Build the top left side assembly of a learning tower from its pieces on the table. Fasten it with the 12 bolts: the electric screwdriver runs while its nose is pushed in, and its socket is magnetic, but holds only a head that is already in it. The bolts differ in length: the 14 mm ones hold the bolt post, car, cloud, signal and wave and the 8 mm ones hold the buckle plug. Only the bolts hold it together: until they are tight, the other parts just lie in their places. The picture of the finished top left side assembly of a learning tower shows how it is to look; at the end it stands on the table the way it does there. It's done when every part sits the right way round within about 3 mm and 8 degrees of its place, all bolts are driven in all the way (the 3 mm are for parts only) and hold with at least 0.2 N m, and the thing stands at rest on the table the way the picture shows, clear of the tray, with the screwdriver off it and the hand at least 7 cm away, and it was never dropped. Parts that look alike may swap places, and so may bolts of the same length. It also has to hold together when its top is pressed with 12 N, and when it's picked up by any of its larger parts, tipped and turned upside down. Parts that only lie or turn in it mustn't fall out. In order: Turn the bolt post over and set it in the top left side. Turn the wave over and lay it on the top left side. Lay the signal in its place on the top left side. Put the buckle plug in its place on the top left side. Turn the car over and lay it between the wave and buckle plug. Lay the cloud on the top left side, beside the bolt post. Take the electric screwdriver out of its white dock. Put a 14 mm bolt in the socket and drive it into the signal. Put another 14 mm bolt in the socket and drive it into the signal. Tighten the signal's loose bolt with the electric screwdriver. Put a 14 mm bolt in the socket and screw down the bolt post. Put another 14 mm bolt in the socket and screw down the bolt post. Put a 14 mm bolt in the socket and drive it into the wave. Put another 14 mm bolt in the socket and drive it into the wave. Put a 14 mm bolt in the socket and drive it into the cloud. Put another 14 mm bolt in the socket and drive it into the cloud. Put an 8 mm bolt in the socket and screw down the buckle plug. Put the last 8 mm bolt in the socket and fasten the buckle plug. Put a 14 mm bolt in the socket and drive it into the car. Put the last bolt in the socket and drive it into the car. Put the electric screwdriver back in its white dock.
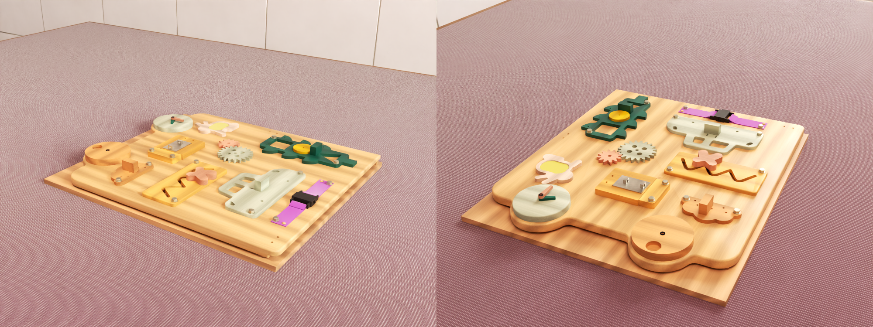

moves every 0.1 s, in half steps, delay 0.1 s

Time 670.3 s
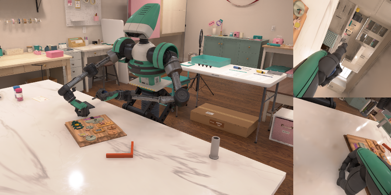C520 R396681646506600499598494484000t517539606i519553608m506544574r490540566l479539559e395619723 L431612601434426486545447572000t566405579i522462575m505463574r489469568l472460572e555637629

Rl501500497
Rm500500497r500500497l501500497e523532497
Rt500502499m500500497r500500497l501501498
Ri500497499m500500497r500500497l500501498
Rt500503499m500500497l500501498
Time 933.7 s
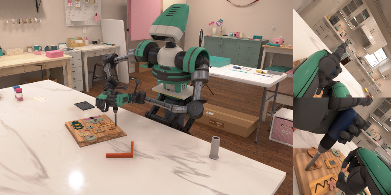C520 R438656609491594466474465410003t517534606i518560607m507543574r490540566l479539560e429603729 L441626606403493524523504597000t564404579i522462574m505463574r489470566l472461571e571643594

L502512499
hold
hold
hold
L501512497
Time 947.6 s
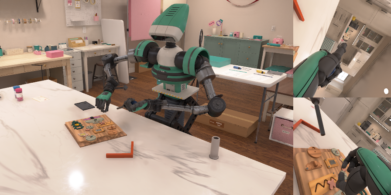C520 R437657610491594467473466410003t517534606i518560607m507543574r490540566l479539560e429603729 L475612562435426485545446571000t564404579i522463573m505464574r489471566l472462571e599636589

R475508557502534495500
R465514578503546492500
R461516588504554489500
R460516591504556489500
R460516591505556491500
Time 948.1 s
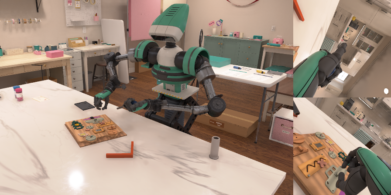C520 R427661631486596475434472430003t517534606i518560607m507543574r490540566l479539560e433600742 L475612562435425485545446571000t564404579i522463573m505464574r489471566l472462571e599636589

R459516594506556490500
R459516594506558490500
R459518592506558490500
R459518592506556490500
R459518592506556490500
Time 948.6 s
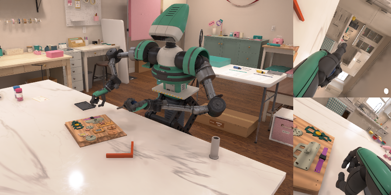C520 R416665656485598487406482472003t517534606i518560607m507543574r490540566l479539560e436595750 L475612562435426485545446571000t564404579i522463573m505464574r489471566l472462571e599636589

R457516593505558491500
R457516593505558491500
R458516595505556488500
R458516595505556488500
R459514589505554491500
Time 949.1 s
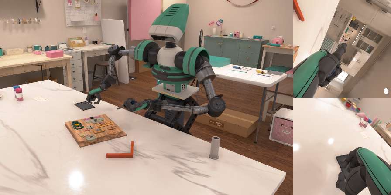C520 R405670678490599497402491518003t517534606i518560607m507543574r490540566l479539560e438590753 L475612562435426485545446571000t564404579i522463573m505464574r489471566l472462571e599636589

R465514578505548491500
R474510560504534494500
R485506537503522496500
R495502516
R500500504
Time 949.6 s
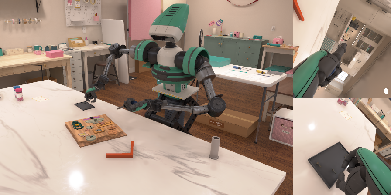C520 R398673695495600502413495549003t517534606i518560607m507543574r490540566l479539560e439587756 L475612562435426485545446571000t564404579i522463573m505464574r489471566l472462571e599636589

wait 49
R500500500
R497504499
R496510497
R494518496
R493524495
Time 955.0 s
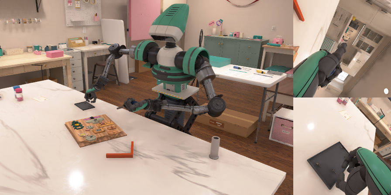C520 R397674694495600502413495549003t517534606i518560607m507543574r490540566l479539560e439589755 L475612562435426485545446571000t564404579i522463573m505464574r489471566l472462571e599636589

R496522496
R496518497
R499514498500500500500
R500512500
R500508500
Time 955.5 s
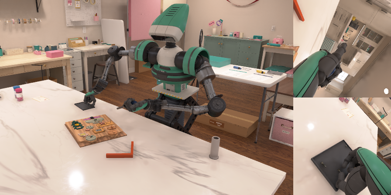C520 R396679693496600502413495549003t517534606i518560607m507543574r490540566l479539560e438591753 L475612562435426485545446571000t564404579i522463573m505464574r489471566l472462571e599636589

R500504500
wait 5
R501502502
R501504502
R500504500
R500506500
Rt500504501i500496501
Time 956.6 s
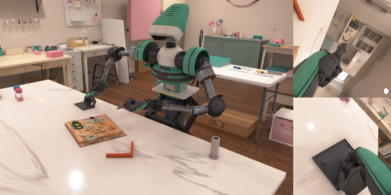C520 R396681693495600502413495549002t517534605i518560607m507543574r490540566l479539560e438592752 L475612562435425485545446571000t564404579i522463573m505464574r489471566l472462571e599636589

hold
Ri500496501
Ri500495500
hold
Rt500501500i500496500
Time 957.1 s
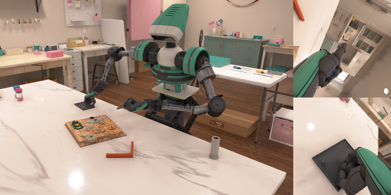C520 R396681693495600502413495549000t517539606i519553607m507543574r490540566l479539560e438592752 L475612562435425485545446571000t564404579i522463573m505464574r489471566l472462571e599636589

Rt500503501
Rt500499500i500499500
Rt501501499i501498499m500500498r500500498l500500498
Rm500500497r500500497
Rt500502499i500497499m500500497l500500497
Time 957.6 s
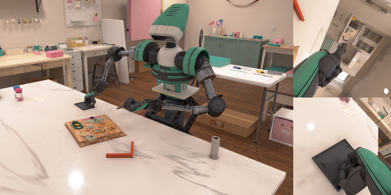C520 R396681693495600502413495549000t518539605i520553607m507543573r490540565l479539559e438592752 L475612562435425485545446571000t564404579i522463573m505464574r489471566l472462571e599636589

Rm500500497r500500497
R501504502501500497500m500500497r500500497l501500498
Rm500500497r500500497l501501498
R501502502m500500497l500501498
Rr500501498l500501498
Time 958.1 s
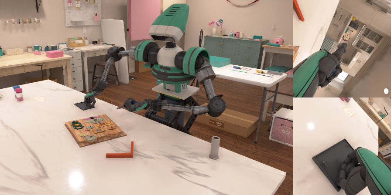C520 R396681693496600502413495549000t517539605i519552607m507544568r490540560l479540555e438592752 L475612562435425485545446571000t564404579i522463573m505464574r489471566l472462571e599636589

Rm500501498
R502500499l500501499
R500496500r499501499
R500492500
R501486502t501503500
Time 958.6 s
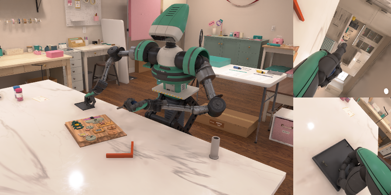C520 R396680693496600503413495549000t517539605i519552607m507545565r490542558l479541553e438592752 L475612562435426485545446571000t564404579i522463573m505464574r489471566l472462571e599636589

R501480502
R502474499t501503499
R502474499i501497498
R500480500
R500486500
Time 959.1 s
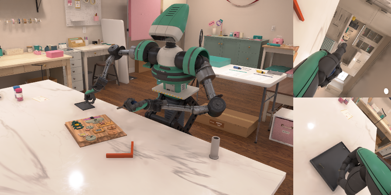C520 R396675693496600503413495549000t518539606i519552608m507545565r490542558l479541553e438590754 L475612562435425485545446571000t564404579i522463573m505464574r489471566l472462571e599636589

hold
hold
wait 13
Rt500502499
hold
hold
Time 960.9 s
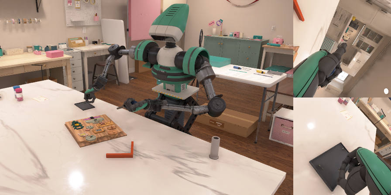C520 R396674693496600503413495549000t518539606i520552608m507545565r490542558l479541553e439589754 L475612562435426485545446571000t564404579i522463573m505464574r489471566l472462571e599636589

Ri500496498
hold
hold
hold
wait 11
R503498492498498501500
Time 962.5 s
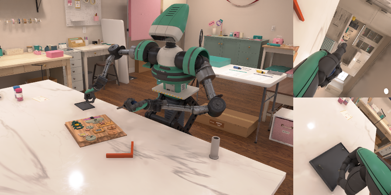C520 R396674693496600503413495549000t518539606i519552608m507545565r490542558l479541553e439589754 L475612562435426485545446571000t564404579i522463573m505464574r489471566l472462571e599636589

R505494479494492501500
R510490457488486499500
R516484434484478499500
R521482416479472499500
R520482410477470498500
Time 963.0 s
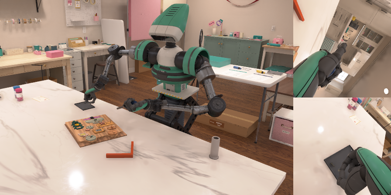C520 R400671679497599490406501535000t518539606i519552608m507545565r490542558l479541553e438590753 L475612562435426485545446571000t564404579i522463573m505464574r489471566l472462571e599636589

R520480410475470499500
R521480407475470499500
R521480407475468499500
R519480408475468499500
R521480412475470499500
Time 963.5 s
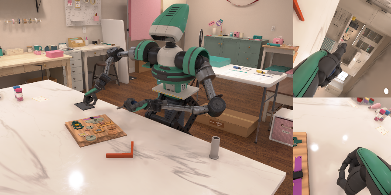C520 R406666656504596471401507509000t518539606i519552608m507545565r490542558l479541553e436593750 L475612562435426485545446571000t564404579i522463573m505464574r489471566l472462571e599636589

R525482416475470499500
R534488425477468498500
R544492436477468498500
R553496445475470499500
R560498450474470497500
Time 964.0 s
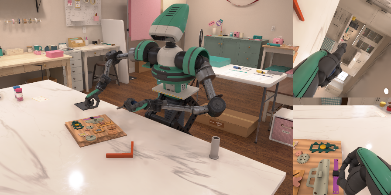C520 R416662634517587454403507478000t518539606i519551608m507545565r490542558l479541553e435598745 L475612562435426485545446571000t564404579i522463573m505464574r489471566l472462571e599636589

R561500452474470497500
R561500452475470499500
R561500452477468498500
R561502452477468498500
R557502454477470498500
